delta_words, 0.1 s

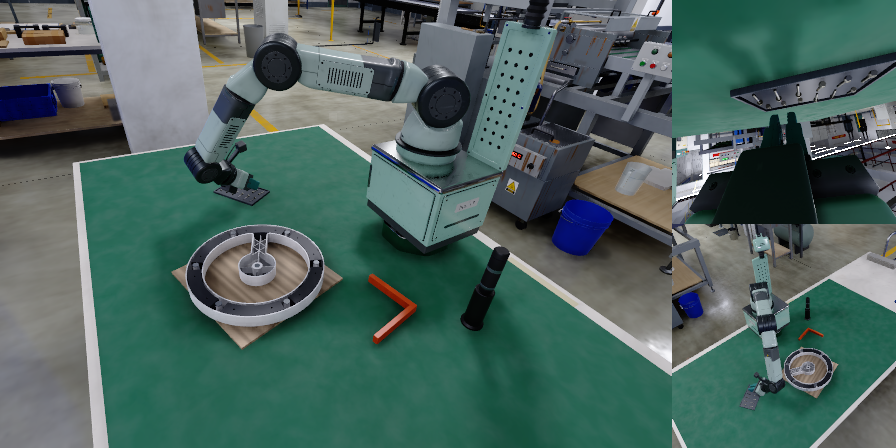R -224 577 995, 39 61 68, -87 0 50, 11. Camera 616, 4 58 81, 100 -6 0

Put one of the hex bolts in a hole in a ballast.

R left 1 down 7 away 4 tipaway 0
